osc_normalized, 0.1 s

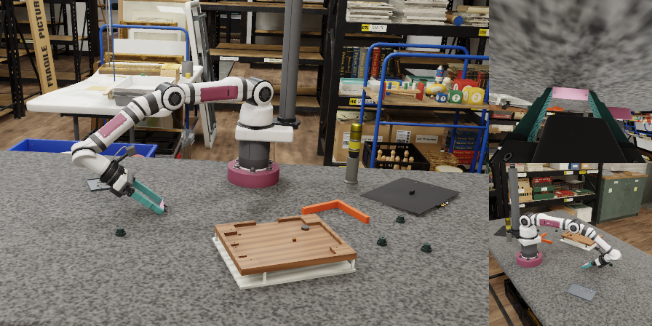R 283 -255 17, -18 76 -63, -97 -23 0, 64. Camera 1596 27 608, -94 -3 -33, -5 100 4

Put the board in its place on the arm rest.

[0.009, 0.011, 0.060, -0.012, -0.006, 0.001, -0.41]
